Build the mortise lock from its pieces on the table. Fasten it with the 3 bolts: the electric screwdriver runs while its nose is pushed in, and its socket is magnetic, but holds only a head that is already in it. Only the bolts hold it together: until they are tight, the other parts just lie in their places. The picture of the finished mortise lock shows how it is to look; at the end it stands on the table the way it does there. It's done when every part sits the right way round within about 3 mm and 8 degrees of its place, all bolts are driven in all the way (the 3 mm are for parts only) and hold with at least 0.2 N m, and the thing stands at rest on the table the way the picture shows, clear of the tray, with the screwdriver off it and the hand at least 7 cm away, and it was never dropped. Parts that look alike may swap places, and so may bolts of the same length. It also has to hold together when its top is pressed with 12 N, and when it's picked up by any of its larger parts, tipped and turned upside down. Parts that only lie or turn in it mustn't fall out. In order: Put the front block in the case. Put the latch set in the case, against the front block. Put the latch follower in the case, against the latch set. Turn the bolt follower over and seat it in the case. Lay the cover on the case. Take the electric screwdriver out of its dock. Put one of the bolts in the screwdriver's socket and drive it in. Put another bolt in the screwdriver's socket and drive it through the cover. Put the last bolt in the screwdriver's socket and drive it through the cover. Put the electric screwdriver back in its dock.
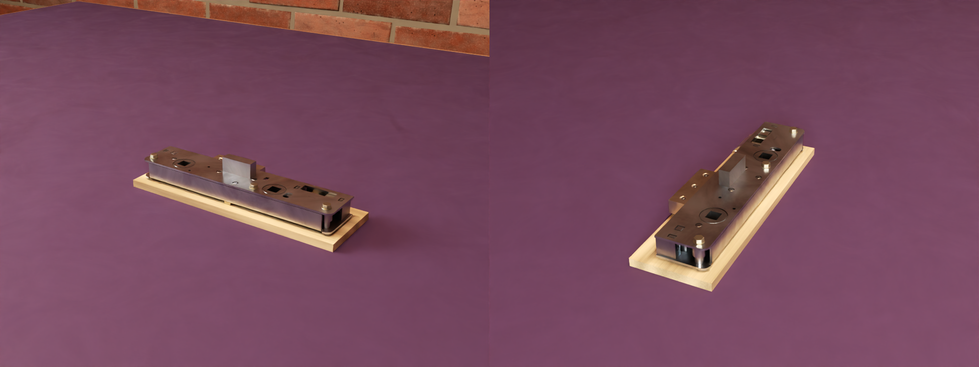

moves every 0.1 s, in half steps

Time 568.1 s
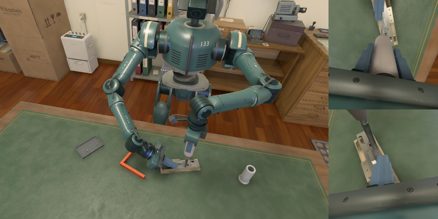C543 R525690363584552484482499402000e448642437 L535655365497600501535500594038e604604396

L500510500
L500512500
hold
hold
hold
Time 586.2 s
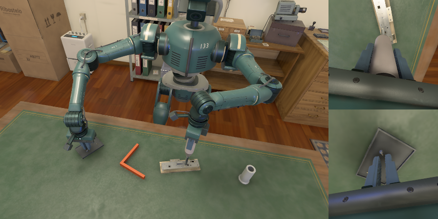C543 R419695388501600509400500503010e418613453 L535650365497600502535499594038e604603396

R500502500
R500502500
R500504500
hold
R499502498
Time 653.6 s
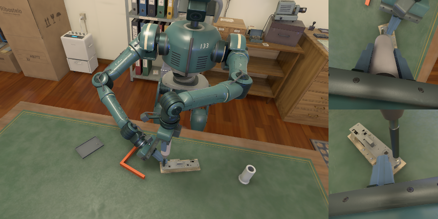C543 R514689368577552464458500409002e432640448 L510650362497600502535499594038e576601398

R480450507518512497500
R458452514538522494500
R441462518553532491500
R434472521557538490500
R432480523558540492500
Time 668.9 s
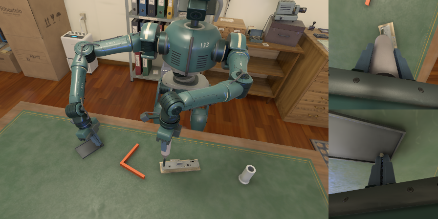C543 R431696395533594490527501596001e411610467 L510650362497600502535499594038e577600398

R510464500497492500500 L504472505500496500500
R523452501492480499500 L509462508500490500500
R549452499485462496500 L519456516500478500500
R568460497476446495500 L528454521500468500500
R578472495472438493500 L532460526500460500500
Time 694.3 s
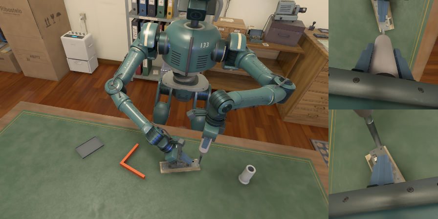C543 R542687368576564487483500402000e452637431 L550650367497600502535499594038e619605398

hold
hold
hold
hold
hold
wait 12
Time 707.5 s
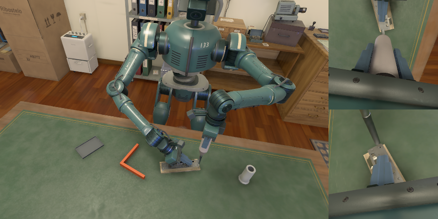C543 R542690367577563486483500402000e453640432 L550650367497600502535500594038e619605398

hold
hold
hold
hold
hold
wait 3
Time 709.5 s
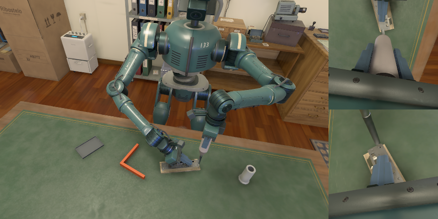C543 R542690367577563486483500402000e453640432 L550650367497600502535500594038e619605398

hold
hold
hold
hold
hold
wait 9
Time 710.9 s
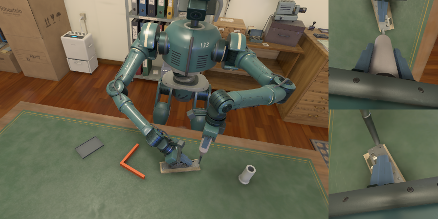C543 R542690367577563486483500402000e453640432 L550650367497600502535500594038e619605398

hold
hold
hold
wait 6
L500500500
L499502498
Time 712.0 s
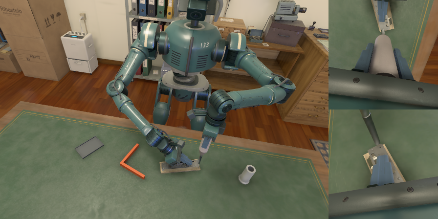C543 R542690367577563486483500402000e453640432 L550650367497600502535500594038e619605398

L499502498
L499502498
hold
L500500500
L500500500
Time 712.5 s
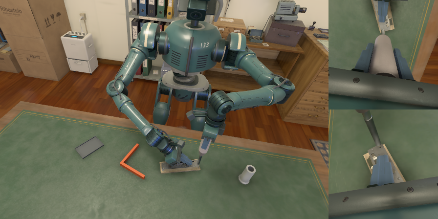C543 R542690367577563486483500402000e453640432 L550651367497600502535500594038e619605398

L500502500
L500502500
hold
L500500500
L499502498
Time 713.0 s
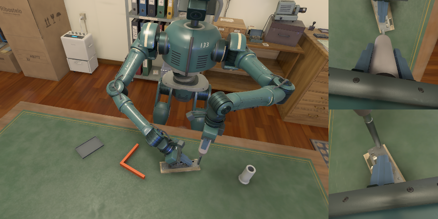C543 R542690367577563486483500402000e453640432 L550652367497600502535500594038e619605398

hold
L500500500
L500500500
hold
L500500500
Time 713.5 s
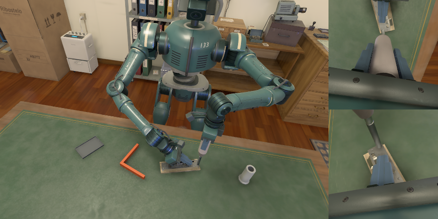C543 R542690367577563486483500402000e453640432 L550653367497600502535500594038e618606398

L500500500
hold
L499500498
L499502498
L500498500
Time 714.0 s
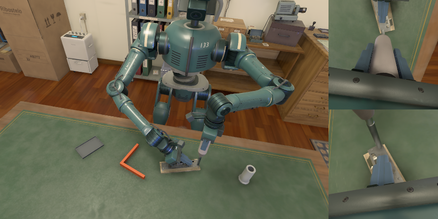C543 R542690368577563486483500402000e453640432 L550653367497600502535499594038e618606398

hold
hold
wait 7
L499500498
L499504498
L500508500
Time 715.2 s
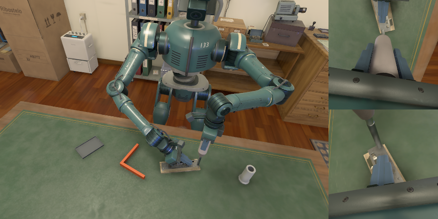C543 R542690368577563486483500402000e453640432 L550653367497600502535499594038e618606398

R498510501 L500510500
hold
L500510500
hold
hold
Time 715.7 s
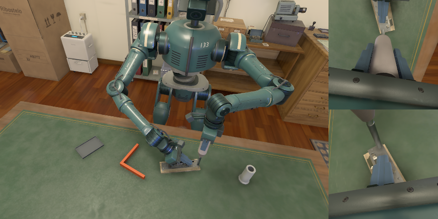C543 R542690368577563486483500402000e453640432 L550654367497600501535500594038e618606398

hold
L500510500
hold
L499510498
hold
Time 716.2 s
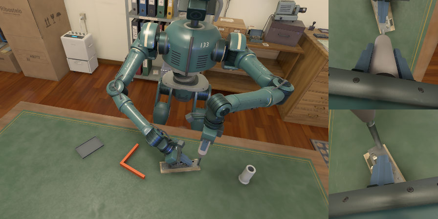C543 R542690368577563486483500402000e453640432 L550654367497600502535500594038e618607398

L500510500
L500510500
hold
hold
L500510500
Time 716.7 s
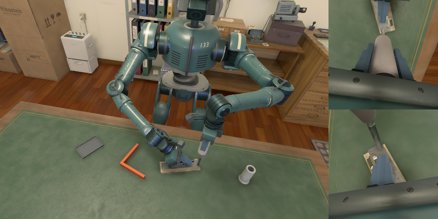C543 R542690368577563486483500402000e453640432 L550655367497600502535500594038e618607398

L500512500
hold
hold
hold
hold
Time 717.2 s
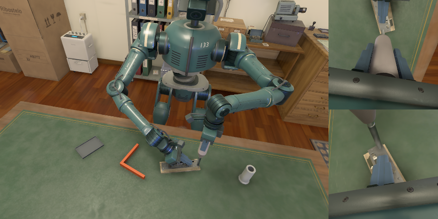C543 R542690368577563486483500402000e453640432 L550655367497600501535500594038e618607398

hold
L500512500
hold
hold
hold
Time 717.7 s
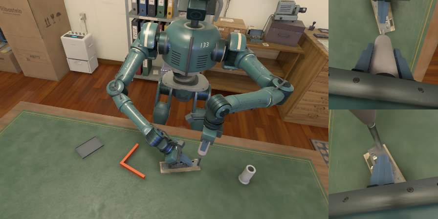C543 R542690368577563486483500402000e453640432 L550655367497600501535500594038e618607398

hold
hold
hold
hold
L499512498
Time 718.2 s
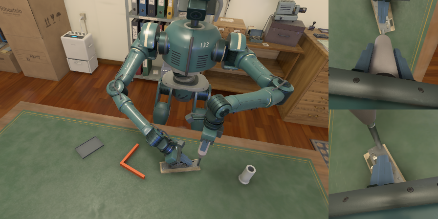C543 R542690368577563486483500402000e453640432 L550655367497600501535500594038e618607398

hold
hold
hold
hold
Le500528503
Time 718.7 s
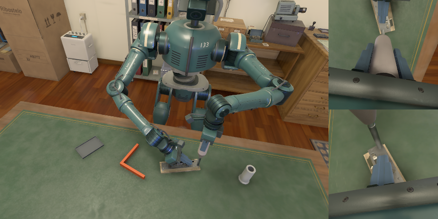C543 R542690368577563486483500402000e453640432 L550655367497600502535499594038e618607398

hold
hold
R498512501 L500510500
L502506499
L500502497
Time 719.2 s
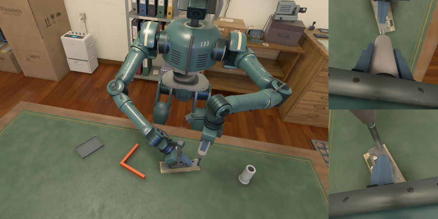C543 R542690368577563486483499402000e453639432 L550655367497600502535500594038e618610398

L500500497
L499496498
L500492500
L500488500
R497512502501500504500 L500482500
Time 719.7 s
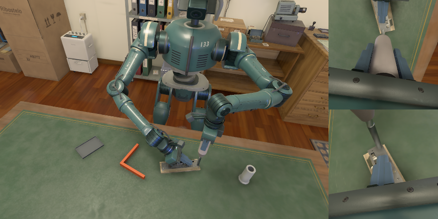C543 R542690367577563486483500402000e453640432 L550653367497600502535500594038e618609398

R497510502 L500478500
L500482500
L499486498
hold
L500496500
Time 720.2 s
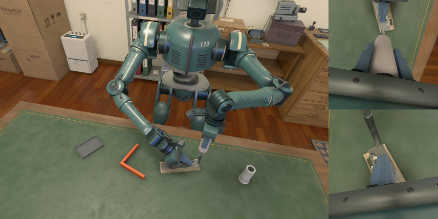C543 R542690368576563486483499402000e453639432 L550650367497600502535500594038e618607398

hold
hold
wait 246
R498502501 L500492500
R497492502 L502484499
R492470503501502502500 L505468496500496500500
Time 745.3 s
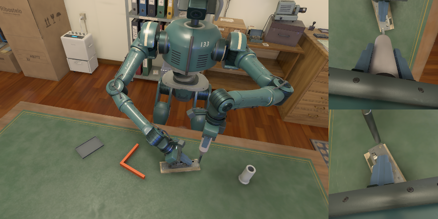C543 R542689368576564487483500402000e453639432 L550648367497600502535499594038e618607398

R482450509504502505540 L514452495500492500500
R456444528509506513540 L528442491499482498500e518466504
R429450542516510518540 L543442488499474498500e530454510
R412460550518514521540e426442524 L555444487500468500500
R406472552519516523533 L562452487500464500500e542468516
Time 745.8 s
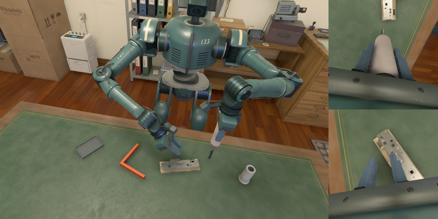C543 R526677377565575488473508404031e439625435 L560635364497600501514499599038e623599400

R403482554521518525500 L571460485502462499500e547462523
R405478553519518526500 L573456484500460500500
R403486557519518529500 L574466486500458500500
R400484553517518527500e453452544 L571466482499458498500
R399488555517518527500 L573476481499458498500
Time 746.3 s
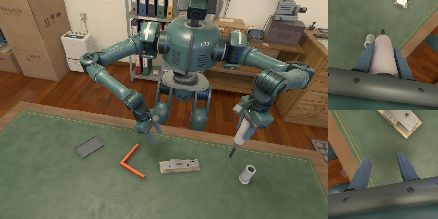C543 R500672391544590492455514412050e424614446 L579626360497600500477499597038e634593405

R398488557516520525500 L575480480500456500500
R398492557515520527500 L579488479500456500500
R395494557513520528500 L577494480500456500500
R394492555513522528500 L569510482500460500500e531500522
R394492555511522529500 L558524485500466500500
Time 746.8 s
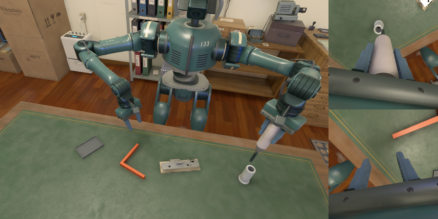C543 R473669405520598496436510424050e413606462 L599626354497600499442499581038e643592411

R397492556510522530500 L537532490500480500500
R403494554509522528500 L516534495500490500500
R420494544507518522500 L504526499
R442496533505512516500 L498516501
R471498519504506509500 L498506501
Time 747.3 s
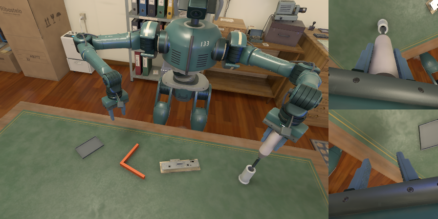C543 R453668416500600500424500436050e409604476 L602633353497600499436499577038e646595413

hold
hold
hold
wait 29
L498500501
L500508503
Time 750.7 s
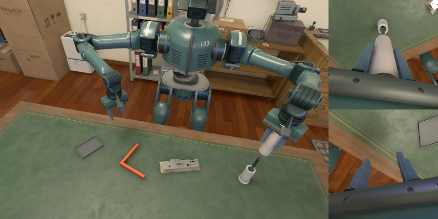C543 R453668417500600501423500436050e409604476 L602633353497600499436499577038e646595413

L500518503
L498532501
L498542501499500498500
L500548500
L500550500
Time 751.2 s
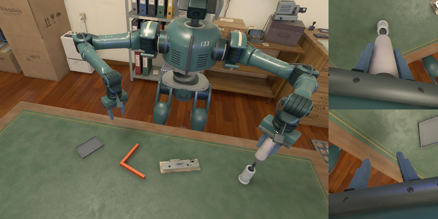C543 R453668417500600501423500436050e409604476 L602643354498600498436500577038e648599414

L500552500
L500548500
L500538500
L501526502
L501512502
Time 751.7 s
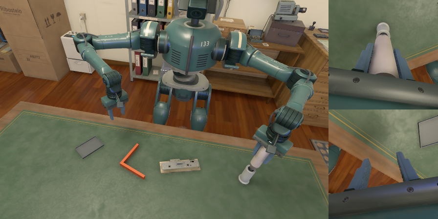C543 R453668417500600501423500436050e409604476 L602655354498600498436500577038e648603414

hold
L498496501
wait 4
L500498500
L500500500
L500504500
L498506501
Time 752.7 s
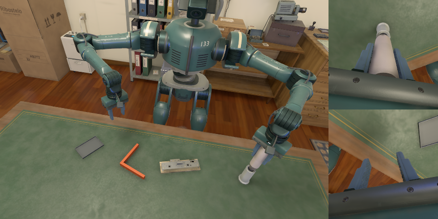C543 R453668417500600501423500436050e409604476 L602656354498600498436500577038e648604414

L500506503
L500506503
L501506502
L500504500
L500500500
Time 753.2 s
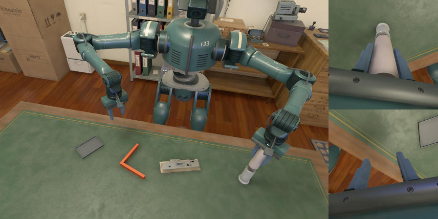C543 R453668417500600501423500436050e409604476 L602658354498600498436500577038e648605415

L500500500
L500500500
L500502500
L500502500
L500504500
hold
